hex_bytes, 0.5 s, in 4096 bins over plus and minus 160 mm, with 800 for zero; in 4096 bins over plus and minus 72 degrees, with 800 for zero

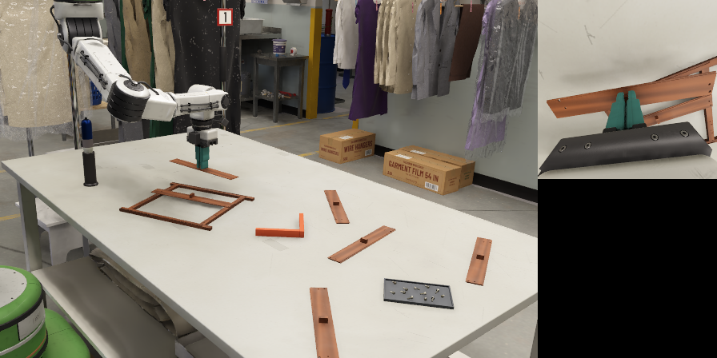R -204 562 1820, 0 100 0, 78 0 -62, 7. Base. Camera 644, 1 32 95, 100 -3 0

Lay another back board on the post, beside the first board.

41DA489028018046C2F37800800800
